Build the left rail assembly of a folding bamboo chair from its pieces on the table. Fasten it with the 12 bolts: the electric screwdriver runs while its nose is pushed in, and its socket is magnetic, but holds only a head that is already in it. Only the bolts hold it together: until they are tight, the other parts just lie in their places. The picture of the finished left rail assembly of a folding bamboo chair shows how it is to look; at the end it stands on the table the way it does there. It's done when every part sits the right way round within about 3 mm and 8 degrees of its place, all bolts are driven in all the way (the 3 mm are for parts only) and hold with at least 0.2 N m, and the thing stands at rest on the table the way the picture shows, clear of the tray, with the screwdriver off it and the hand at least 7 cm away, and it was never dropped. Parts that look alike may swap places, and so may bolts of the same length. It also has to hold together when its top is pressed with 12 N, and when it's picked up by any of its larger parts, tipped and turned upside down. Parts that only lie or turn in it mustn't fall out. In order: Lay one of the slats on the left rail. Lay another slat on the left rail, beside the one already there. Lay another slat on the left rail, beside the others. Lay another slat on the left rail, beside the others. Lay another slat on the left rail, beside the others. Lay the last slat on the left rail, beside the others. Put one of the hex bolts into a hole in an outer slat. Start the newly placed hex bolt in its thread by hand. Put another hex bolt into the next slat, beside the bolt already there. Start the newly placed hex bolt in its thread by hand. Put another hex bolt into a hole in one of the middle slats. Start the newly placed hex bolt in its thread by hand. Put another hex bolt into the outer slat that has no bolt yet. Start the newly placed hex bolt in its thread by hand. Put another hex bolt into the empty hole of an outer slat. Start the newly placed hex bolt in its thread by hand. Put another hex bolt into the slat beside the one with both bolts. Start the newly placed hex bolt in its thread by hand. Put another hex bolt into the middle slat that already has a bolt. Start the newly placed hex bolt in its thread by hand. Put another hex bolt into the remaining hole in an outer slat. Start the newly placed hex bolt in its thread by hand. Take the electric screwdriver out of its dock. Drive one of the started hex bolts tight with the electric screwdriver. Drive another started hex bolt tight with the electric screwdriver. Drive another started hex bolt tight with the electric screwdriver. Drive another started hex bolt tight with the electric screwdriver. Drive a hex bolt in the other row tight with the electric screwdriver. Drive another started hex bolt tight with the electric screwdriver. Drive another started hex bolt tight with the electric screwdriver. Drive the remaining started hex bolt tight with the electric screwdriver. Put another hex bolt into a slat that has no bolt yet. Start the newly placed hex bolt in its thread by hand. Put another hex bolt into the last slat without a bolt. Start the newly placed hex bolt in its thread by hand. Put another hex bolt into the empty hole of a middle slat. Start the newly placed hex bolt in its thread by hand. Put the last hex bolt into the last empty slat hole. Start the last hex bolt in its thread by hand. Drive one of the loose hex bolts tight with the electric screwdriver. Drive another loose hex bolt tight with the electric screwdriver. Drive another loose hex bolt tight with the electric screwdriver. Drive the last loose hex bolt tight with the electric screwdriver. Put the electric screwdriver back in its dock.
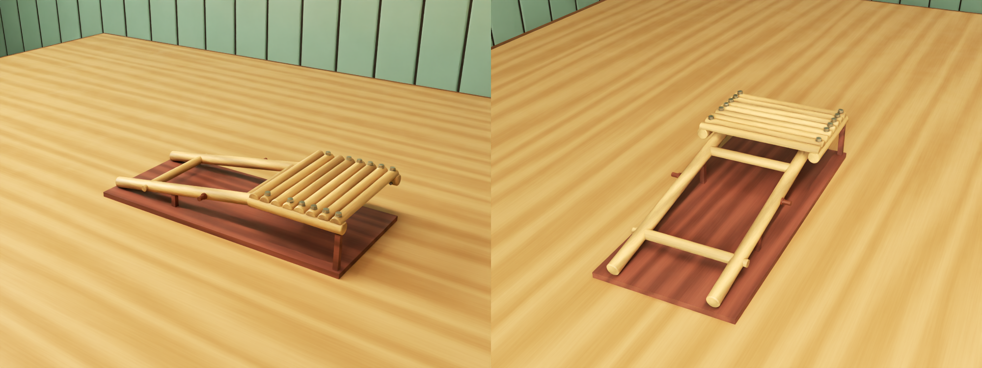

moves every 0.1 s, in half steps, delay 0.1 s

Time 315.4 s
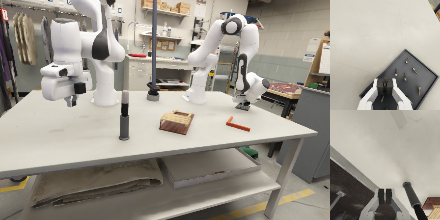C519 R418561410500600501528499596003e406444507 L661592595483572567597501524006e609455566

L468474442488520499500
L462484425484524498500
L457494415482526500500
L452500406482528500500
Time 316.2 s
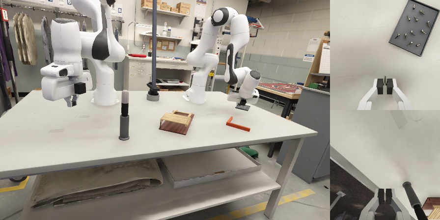C519 R418561410500600501528499596003e406444507 L645588561506586551599500487006e595444575

L447494410477532506500
L445496412479532508500
L445498414479532510500
L443496413479532510500
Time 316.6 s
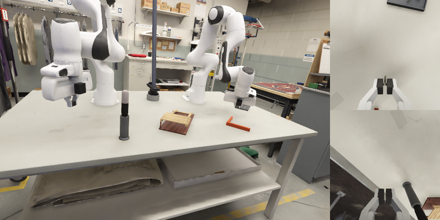C519 R418560410500600501528499596003e406444507 L634587542513593535593501464006e590442577

L441494413479532512500
L437492413481534512500
L433490416480534514500
L428488418480534516500
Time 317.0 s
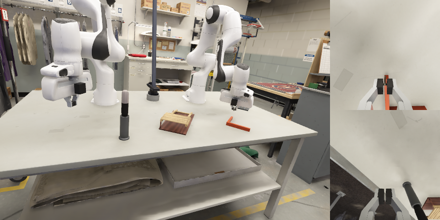C519 R418560410500600501528499596003e406444507 L621585524512598518582501442006e587442576

L428486420482536518500
L426484422482536518500
L424484425484536518500
L421486431484536520500
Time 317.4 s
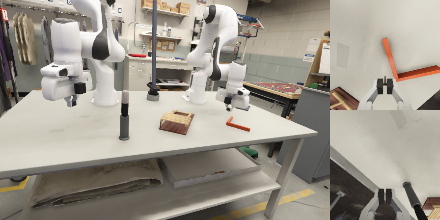C519 R418560410500600501528499596003e406444507 L606582507502600503564501423006e585442575

L419488435485536523500
L416486437487538525500
L412484438489538525500
L409482444491538525500
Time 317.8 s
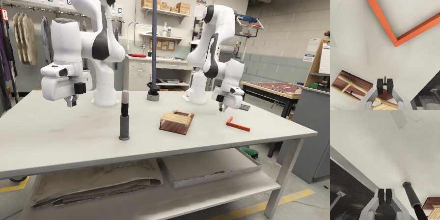C519 R418560410500600501528499596003e406444507 L589579493486599495540501408006e583444572

L407480448493538525500
L407478450495540528500
L404480455497540528500e499516474
L406482456499540530500
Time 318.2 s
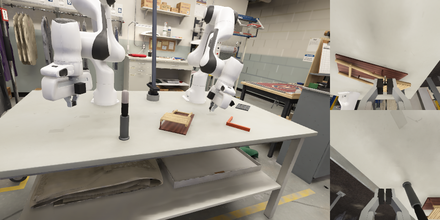C519 R418560410500600501528499596003e406444507 L572576483470595497515501401006e584446568

L406484456501538528500
L414488462503534526500
L419490469503532525500
L438498475502526518500
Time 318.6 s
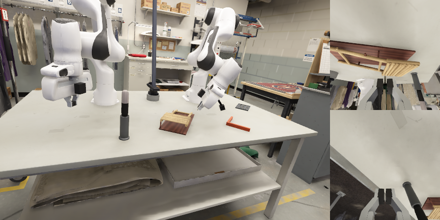C519 R418560410500600501528499596003e406444507 L551572473451587509484501401006e585451560

L456502481502520514500
L475506489503512508500
L488506495502506504500
L496504498
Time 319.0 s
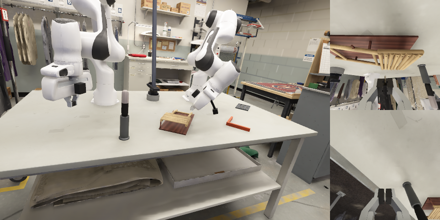C519 R418560410500600501528499596003e406444507 L542572470445582517471501404006e586456553

hold
hold
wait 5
L500504500
L500508500
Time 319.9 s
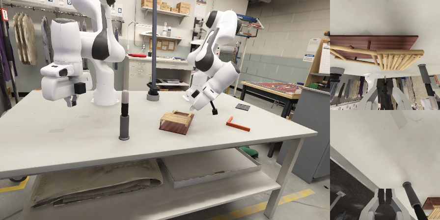C519 R418560410500600501528499596003e406444507 L542573470445582517471501404006e586457553

L500518500
L500526500
L502532500
L502530500
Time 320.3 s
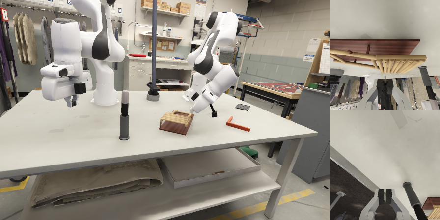C519 R418560410500600501528499596003e406444507 L542577470445582518471501404006e587459551

L500524500
L498516500
L500510498
hold
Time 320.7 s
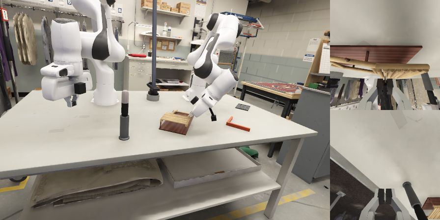C519 R418560410500600501528499596003e406444507 L542581470445582517471501404006e587461549

L500502500
hold
hold
L500500500
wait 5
L502502498
L502504498
hold
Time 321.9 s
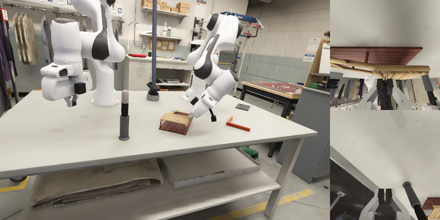C519 R418560410500600501528499596003e406444507 L542582469445582517471501404006e587462548

L500502500
L500502498
L500504500
L498504500
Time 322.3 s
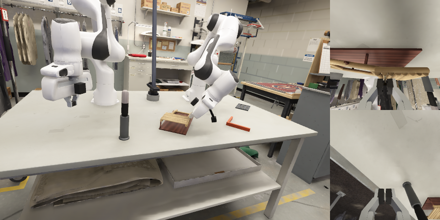C519 R418560410500600501528499596003e406444507 L542583469445582517471501404006e588462548

hold
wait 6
L500502500
hold
L502502502
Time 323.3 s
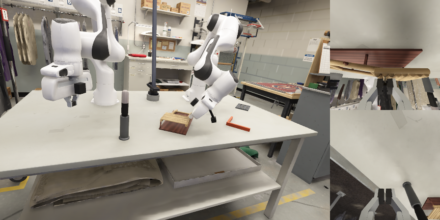C519 R418560410500600501528499596003e406444507 L542583469445582517471501404006e588463547

L502502502
L500502502
L500504502
hold
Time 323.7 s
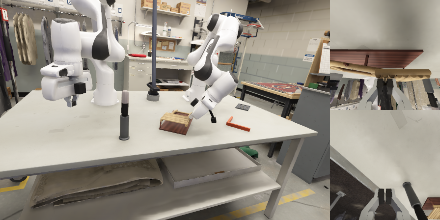C519 R418560410500600501528499596003e406444507 L542584470445582517471501404006e588463547

L500504500
L500504498
hold
hold
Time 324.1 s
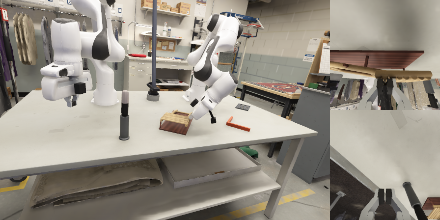C519 R418560410500600501528499596003e406444507 L542584470445582517471501404006e588463547

L500502500
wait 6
L500502500500500500514
L500502500500500500507
hold
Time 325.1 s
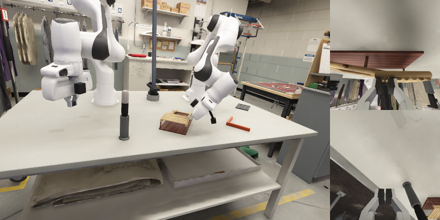C519 R418560410500600501528499596003e406444507 L542585470445581518471501404017e588463547

L498502500500500500497
L500500500500500500497
hold
L500500500500500498500
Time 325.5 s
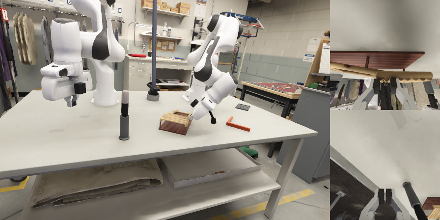C519 R418560410500600501528499596003e406444507 L542585470445581517471501404017e588463547

L498498500497500494500
L498496502496500485500
L498496502492500477500
L498498500491500469500
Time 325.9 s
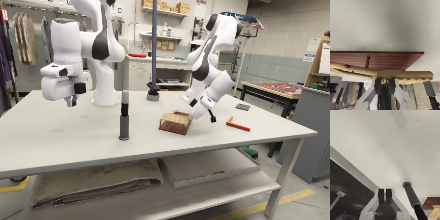C519 R418560410500600501528499596003e406444507 L542584470451585516471501404013e586462548

L498498502488500462500
L496498502486500460500
L498496500486500460500
L498496500490482461500
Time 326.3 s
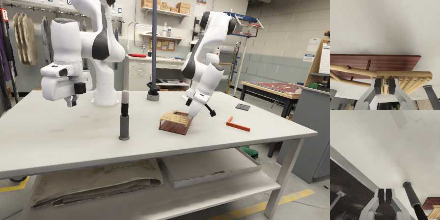C519 R418560410500600501528499596003e406444507 L542584470471595510472501404013e577458551

L498496500494450463500
L498498502497426470500
L500500502500416478500
L500500500500414486500
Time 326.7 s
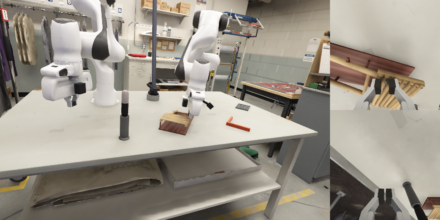C519 R418560410500600501528499596003e406444507 L542584470496600502510502401013e566456554

L498498498501414492500e463502510
L498498500500414496500
L500498500500414498500
L502500502500414500500
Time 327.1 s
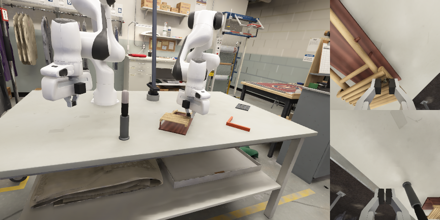C519 R418560410500600501528499596003e406444507 L541583470500600501568501427013e558456556

L500500500500414500500
L500500500500414500500
L500500500500414500500
L500500500500414500500
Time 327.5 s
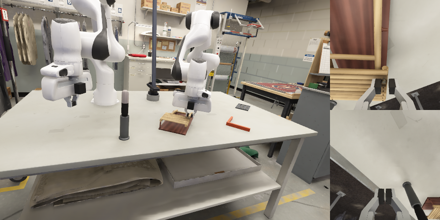C519 R418560410500600501528499596003e406444507 L542583470499600501598501482013e555456557

L498500500500416498500
L500500500500416498500
L500502500500414500500e473506507
L500502500500414500500
